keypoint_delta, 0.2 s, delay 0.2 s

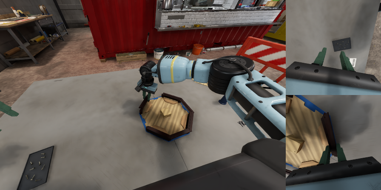R 25 457 434, -2 100 -1, -90 -1 43, 20. L -428 262 151, 7 100 1, -3 2 -100, 45. Base. Head -14 45. Camera 521, 0 71 71, 100 0 0

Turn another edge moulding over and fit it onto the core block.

R499509500496499503511500498 L499500495485500498487502498 B500500500
